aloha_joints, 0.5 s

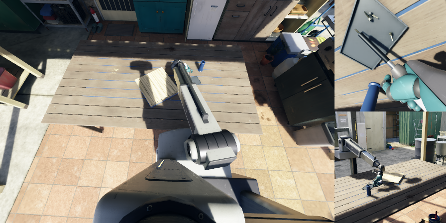R joints -11 69 204 -53 -59 -74, 767 -41 58, 43 -90 -10, 14 18 -97, 0, tips 36 65 102, 18 32 74, 5 29 74, -8 26 68, -20 27 68. Torso joints 690. Base. Camera 10 173 884, 36 1 -93, 3 -100 0
[-0.194, 1.212, 0.204, -0.920, -1.028, -1.292, 0.00, 0.036, 0.065, 0.102, 0.018, 0.032, 0.074, 0.005, 0.029, 0.074, -0.008, 0.026, 0.068, -0.020, 0.027, 0.068, 0.690, 0.000, 0.000, 0.000]

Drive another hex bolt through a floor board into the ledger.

[-0.223, 1.242, 0.183, -0.906, -1.037, -1.204, 0.00, 0.034, 0.067, 0.100, 0.020, 0.032, 0.074, 0.005, 0.029, 0.074, -0.008, 0.027, 0.057, -0.018, 0.029, 0.049, 0.690, 0.000, 0.000, 0.000]
